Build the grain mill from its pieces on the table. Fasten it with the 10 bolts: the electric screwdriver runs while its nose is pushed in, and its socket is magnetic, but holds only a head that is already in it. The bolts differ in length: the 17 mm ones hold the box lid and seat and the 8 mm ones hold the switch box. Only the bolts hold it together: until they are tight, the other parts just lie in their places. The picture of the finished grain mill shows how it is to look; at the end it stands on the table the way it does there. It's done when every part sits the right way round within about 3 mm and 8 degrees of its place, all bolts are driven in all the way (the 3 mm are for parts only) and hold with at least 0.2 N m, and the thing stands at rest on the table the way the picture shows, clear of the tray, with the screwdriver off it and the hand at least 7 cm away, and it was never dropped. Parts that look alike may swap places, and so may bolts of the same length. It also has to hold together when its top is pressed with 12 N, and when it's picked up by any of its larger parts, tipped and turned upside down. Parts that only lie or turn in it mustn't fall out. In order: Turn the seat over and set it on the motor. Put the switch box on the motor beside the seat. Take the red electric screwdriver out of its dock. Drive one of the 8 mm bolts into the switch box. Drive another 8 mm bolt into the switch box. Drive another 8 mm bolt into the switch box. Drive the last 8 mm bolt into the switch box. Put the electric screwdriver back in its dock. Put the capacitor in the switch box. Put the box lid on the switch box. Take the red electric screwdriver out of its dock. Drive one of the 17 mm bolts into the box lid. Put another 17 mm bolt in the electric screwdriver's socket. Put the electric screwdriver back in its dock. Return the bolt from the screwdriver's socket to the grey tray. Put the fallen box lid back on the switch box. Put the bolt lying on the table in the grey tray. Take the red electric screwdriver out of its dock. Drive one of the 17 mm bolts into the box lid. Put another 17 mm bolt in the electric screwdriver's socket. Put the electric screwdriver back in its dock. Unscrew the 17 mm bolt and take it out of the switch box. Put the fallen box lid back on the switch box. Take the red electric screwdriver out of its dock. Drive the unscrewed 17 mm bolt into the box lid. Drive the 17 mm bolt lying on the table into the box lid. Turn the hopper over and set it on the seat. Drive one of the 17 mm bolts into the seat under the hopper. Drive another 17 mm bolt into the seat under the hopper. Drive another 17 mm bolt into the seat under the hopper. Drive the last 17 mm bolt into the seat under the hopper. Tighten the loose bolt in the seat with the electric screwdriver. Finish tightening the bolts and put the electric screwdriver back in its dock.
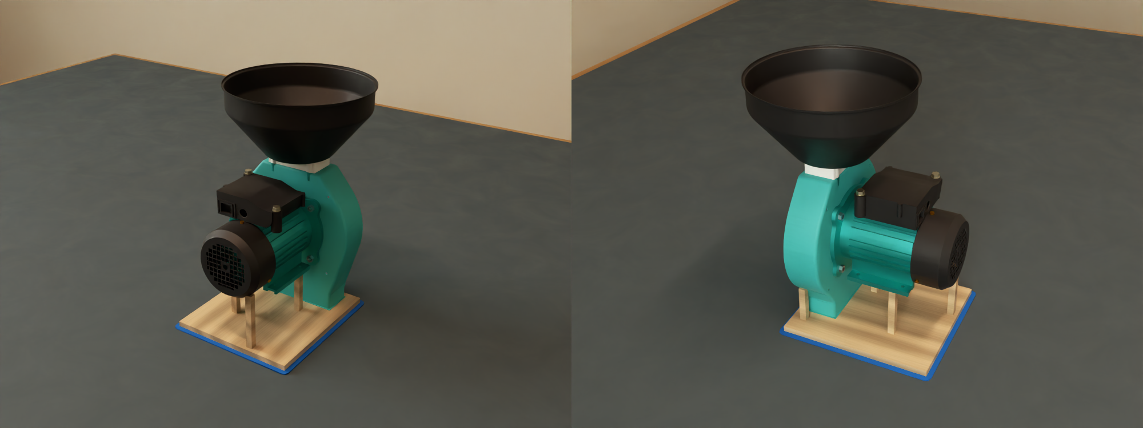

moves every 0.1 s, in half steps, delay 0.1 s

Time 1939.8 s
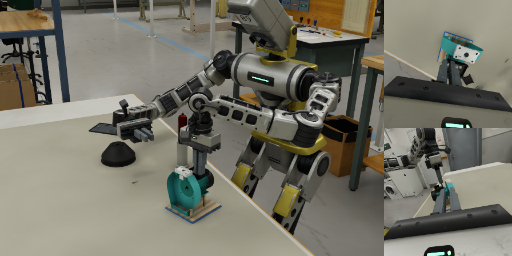C522 R468638563554497416416500446010e475648670 L507648525499600499420500560006e577610519

L502498502500432500500e502490498
L500498502500432500500
L500500502500432500500
L500500502500432500500
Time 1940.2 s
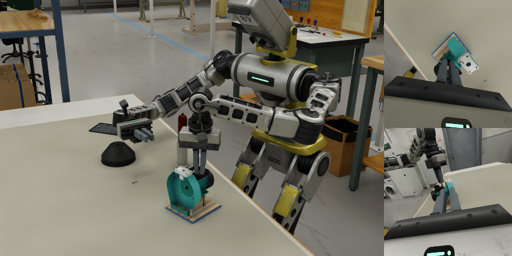C522 R468638563554497416416500446010e475648670 L507648525500600499400500505006e577608519

L500500502502434500500
L500500502502434500500
L500500502500432500500e500498500
L500500502500432500500
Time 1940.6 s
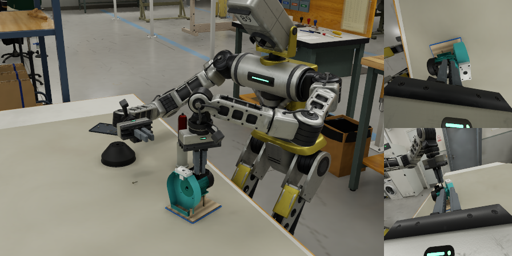C522 R468638563554497416416500446010e475648670 L507648525500600499411500455006e577609519

L500500500500432500500
L500500500500442500500
L500500500500468500500
L500498500500490500500
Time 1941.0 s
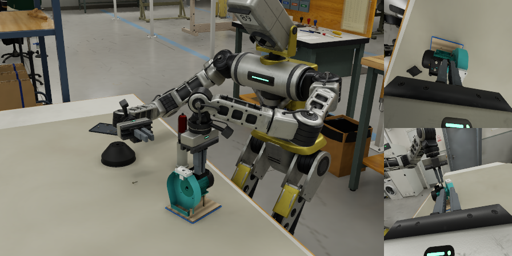C522 R468638563554497416416500446010e475648670 L507648525500600499436500423006e577610519

L500496500
L500494500
hold
hold
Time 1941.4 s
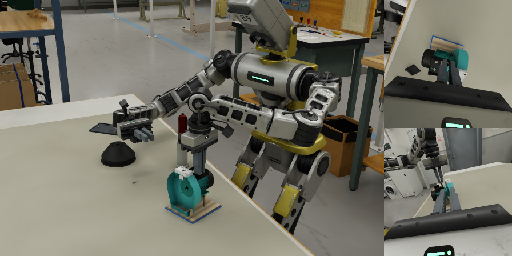C522 R468638563554497416416500446010e475648670 L507648525501600500436500423006e577610519

hold
hold
hold
hold
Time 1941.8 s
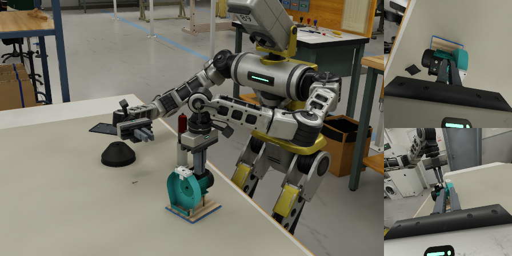C522 R468638563554497416416500446010e475648670 L507648525500600500436500423006e577610519

hold
hold
hold
hold
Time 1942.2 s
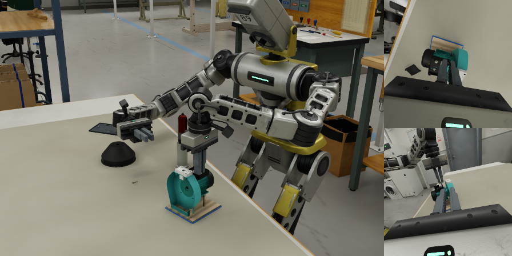C522 R468638563554497416416500446010e475648670 L507648525500600499436500423006e577610519

hold
hold
hold
hold
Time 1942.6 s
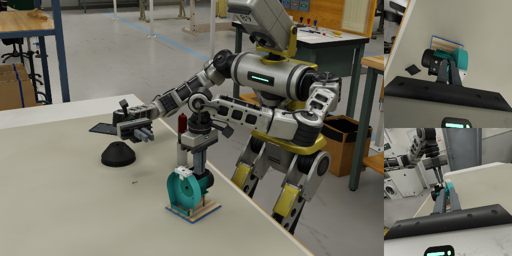C522 R468638563554497416416500446010e475648670 L507648525500600499436500423006e577610519

hold
hold
hold
hold
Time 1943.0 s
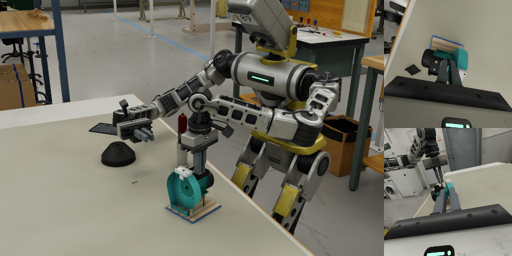C522 R468638563554497416416500446010e475648670 L507648525500600499436500423006e577610519

hold
hold
hold
hold
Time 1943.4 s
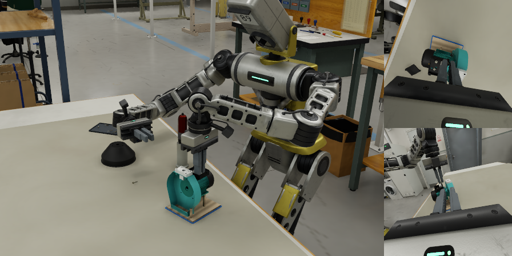C522 R468638563554497416416500446010e475648670 L507648525500600499436500423006e577610519

hold
hold
hold
hold
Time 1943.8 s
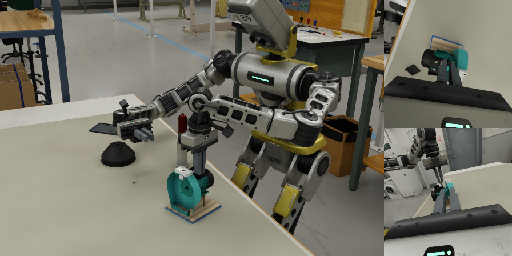C522 R468638563554497416416500446010e475648670 L507648525500600499436500423006e577610519

hold
hold
hold
hold
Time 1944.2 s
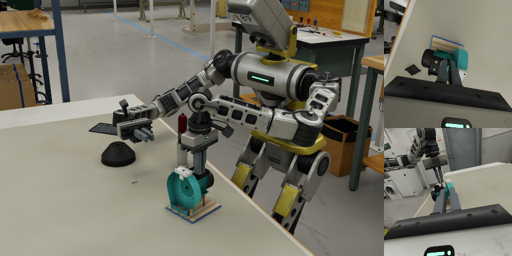C522 R468638563554497416416500446010e475648670 L507648525500600499436500423006e577610519

hold
hold
hold
hold
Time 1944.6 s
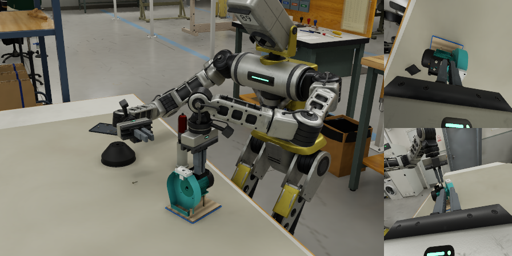C522 R468638563554497416416500446010e475648670 L507648525500600499436500423006e577610519

hold
hold
hold
hold
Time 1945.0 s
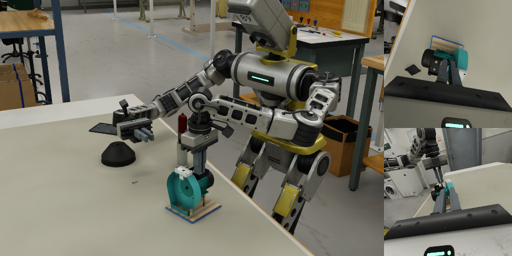C522 R468638563554497416416500446010e475648670 L507648525500600499436500423006e577610519

hold
hold
hold
hold
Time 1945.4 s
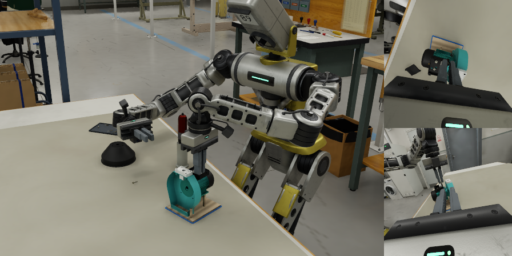C522 R468638563554497416416500446010e475648670 L507648525500600499436500423006e577610519

hold
hold
hold
hold
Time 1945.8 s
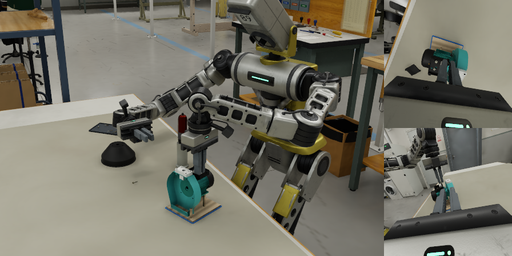C522 R468638563554497416416500446010e475648670 L507648525500600499436500423006e577610519

hold
hold
hold
hold
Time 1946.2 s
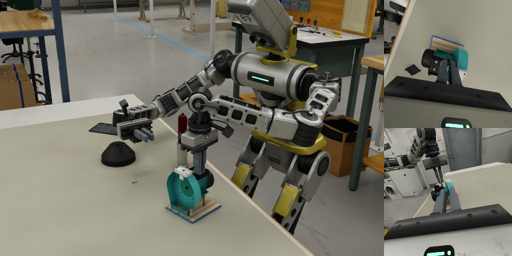C522 R468638563554497416416500446010e475648670 L507648525500600499436500423006e577610519

hold
hold
hold
hold
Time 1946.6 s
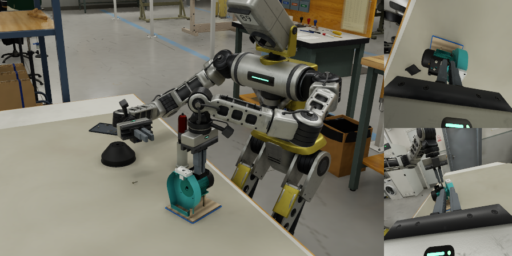C522 R468638563554497416416500446010e475648670 L507648525500600499436500423006e577610519

hold
hold
hold
hold
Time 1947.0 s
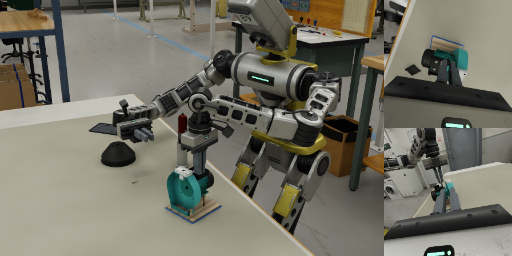C522 R468638563554497416416500446010e475648670 L507648525500600499436500423006e577610519

hold
hold
hold
hold
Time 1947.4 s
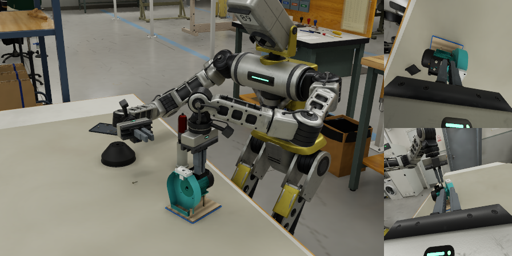C522 R468638563554497416416500446010e475648670 L507648525500600499436500423006e577610519

hold
hold
hold
hold
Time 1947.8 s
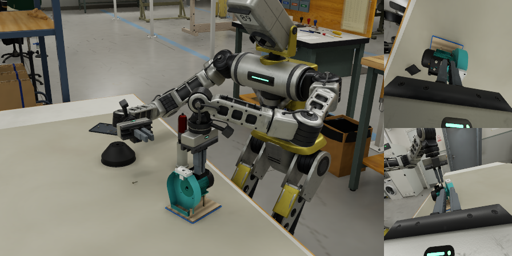C522 R468638563554497416416500446010e475648670 L507648525500600499436500423006e577610519

hold
hold
hold
hold
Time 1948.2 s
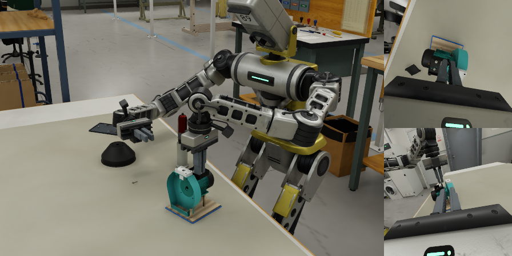C522 R468638563554497416416500446010e475648670 L507648525500600499436500423006e577610519

hold
hold
hold
hold
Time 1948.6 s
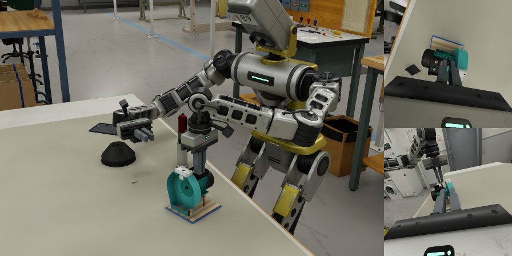C522 R468638563554497416416500446010e475648670 L507648525500600499436500423006e577610519

hold
hold
hold
hold
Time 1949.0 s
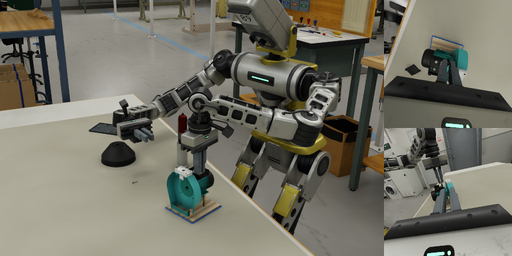C522 R468638563554497416416500446010e475648670 L507648525500600499436500423006e577610519

hold
hold
hold
hold
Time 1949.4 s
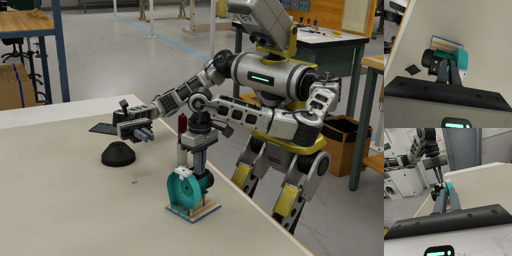C522 R468638563554497416416500446010e475648670 L507648525500600499436500423006e577610519

hold
hold
hold
hold
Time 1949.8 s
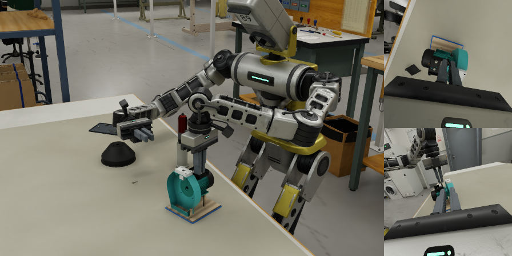C522 R468638563554497416416500446010e475648670 L507648525500600499436500423006e577610519

hold
hold
hold
hold
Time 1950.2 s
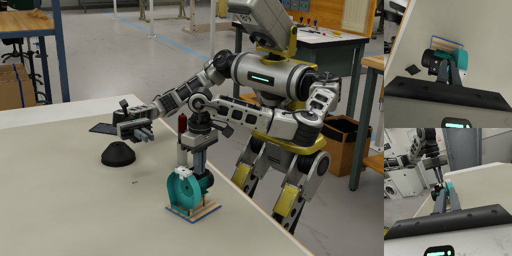C522 R468638563554497416416500446010e475648670 L507648525500600499436500423006e577610519

hold
hold
hold
hold
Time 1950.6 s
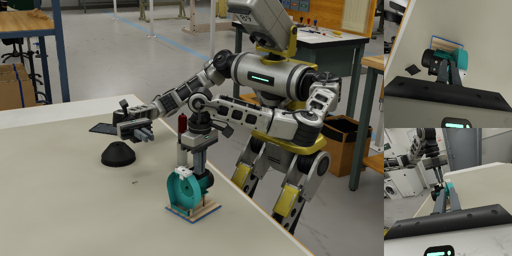C522 R468638563554497416416500446010e475648670 L507648525500600499436500423006e577610519

hold
hold
hold
hold
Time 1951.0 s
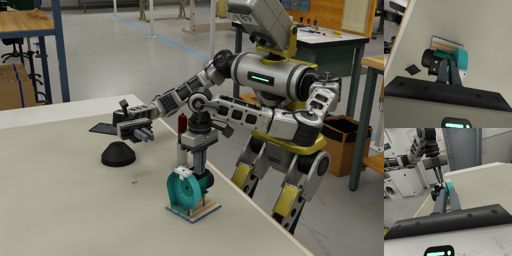C522 R468638563554497416416500446010e475648670 L507648525500600499436500423006e577610519

hold
hold
hold
hold
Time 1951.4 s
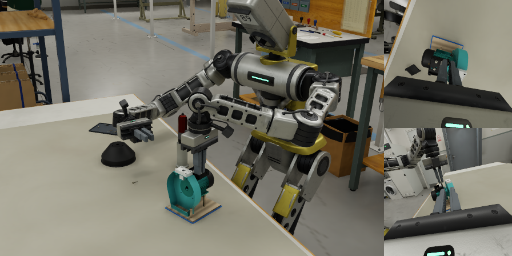C522 R468638563554497416416500446010e475648670 L507648525500600499436500423006e577610519

hold
hold
hold
hold
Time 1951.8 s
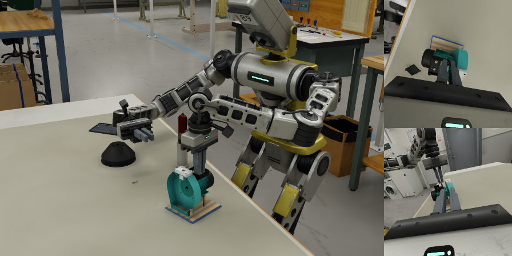C522 R468638563554497416416500446010e475648670 L507648525500600499436500423006e577610519

hold
hold
hold
hold
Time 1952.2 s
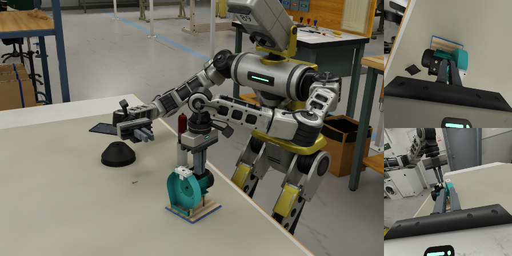C522 R468638563554497416416500446010e475648670 L507648525500600499436500423006e577610519

hold
hold
hold
hold
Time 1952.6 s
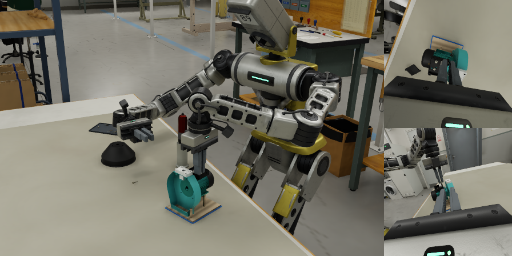C522 R468638563554497416416500446010e475648670 L507648525500600499436500423006e577610519

hold
hold
hold
hold
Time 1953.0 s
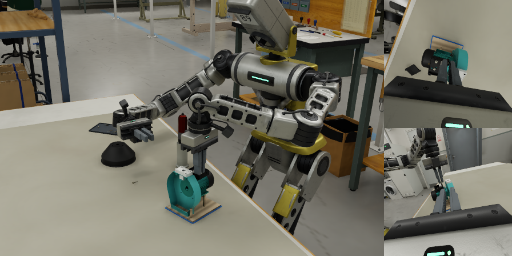C522 R468638563554497416416500446010e475648670 L507648525500600499436500423006e577610519

hold
hold
hold
hold
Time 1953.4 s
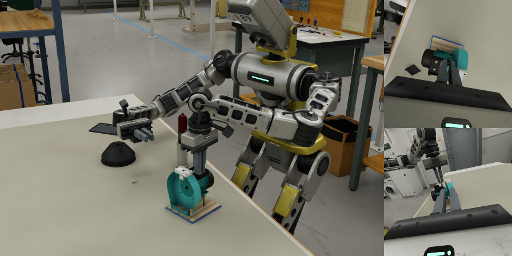C522 R468638563554497416416500446010e475648670 L507648525500600499436500423006e577610519

hold
hold
hold
hold
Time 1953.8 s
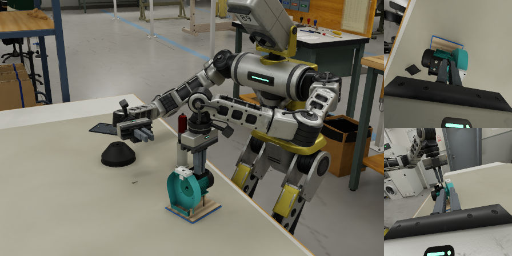C522 R468638563554497416416500446010e475648670 L507648525500600499436500423006e577610519

hold
hold
hold
hold
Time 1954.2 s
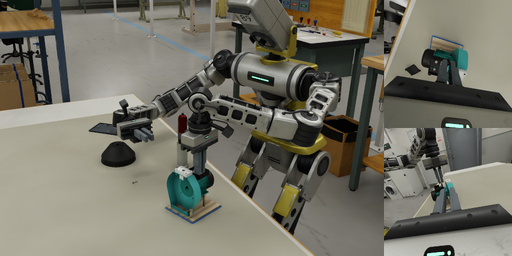C522 R468638563554497416416500446010e475648670 L507648525500600499436500423006e577610519

hold
hold
hold
hold
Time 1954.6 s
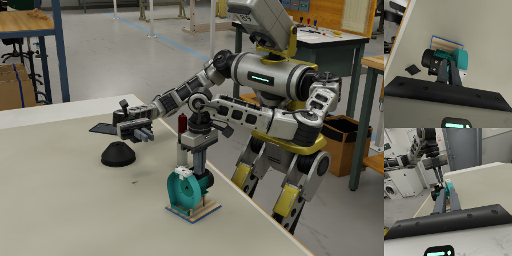C522 R468638563554497416416500446010e475648670 L507648525500600499436500423006e577610519

L500496502
L500500502
L500502500
L500502500502500500514
